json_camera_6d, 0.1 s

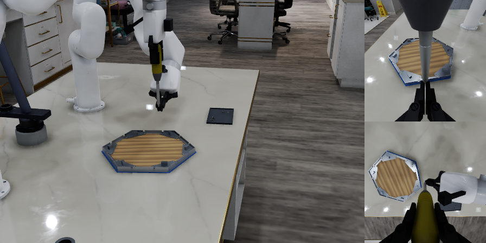R -85 -221 1396, 2 92 39, 23 -39 89, 34. L -76 -63 1491, -19 81 -56, -97 -7 22, 2. Camera 620, -2 -92 -39
{"right": {"position": [-0.085, -0.221, 1.396], "rotation": [-0.973, -0.074, 0.221, 0.232, -0.386, 0.893], "gripper": 0.034}, "left": {"position": [-0.076, -0.063, 1.491], "rotation": [-0.134, -0.582, -0.802, -0.974, -0.074, 0.216], "gripper": 0.002}}

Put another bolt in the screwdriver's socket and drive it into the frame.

{"right": {"position": [-0.085, -0.219, 1.397], "rotation": [-0.973, -0.074, 0.221, 0.232, -0.388, 0.892], "gripper": 0.000}, "left": {"position": [-0.076, -0.063, 1.491], "rotation": [-0.134, -0.582, -0.802, -0.973, -0.074, 0.216], "gripper": 0.000}}
